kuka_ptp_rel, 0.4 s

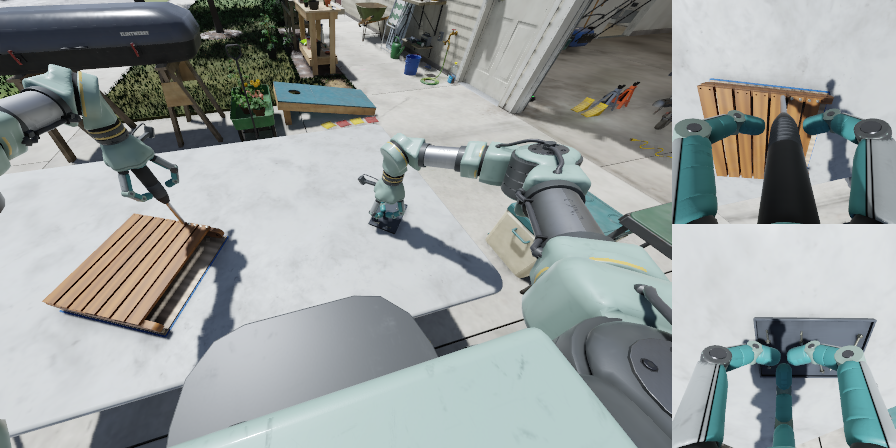R joints 81 45 -98 84 -122 90 -94, 540 -307 792, 0 0 -100, 31 -95 0, 10, tips 0 -13 132, 11 6 133, -11 6 133. L joints 102 26 -118 41 -96 100 -100, 655 322 952, 1 -1 -100, 17 -98 1, 46, tips 0 31 132, 26 -16 132, -27 -16 132. Torso joints 325. Base. Head -15 50. Camera 95 -23 1355, 61 -16 -77, -26 -97 0

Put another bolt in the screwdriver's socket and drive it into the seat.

R: PTP_REL {A1 0.01, A2 0.03, A3 0.00, A4 0.08, A5 -0.02, A6 0.00, A7 0.04}
R: GRIP(9.9)
L: PTP_REL {A1 -0.86, A2 -2.65, A3 -1.71, A4 -5.98, A5 0.37, A6 4.82, A7 -5.77}
L: GRIP(37.1)
L: SET_thumb({thumb_x 0.0, thumb_y -5.7, thumb_z 0.3})
L: SET_index({index_x -6.7, index_y 4.0, index_z 0.1})
L: SET_middle({middle_x 6.0, middle_y 3.3, middle_z -0.2})
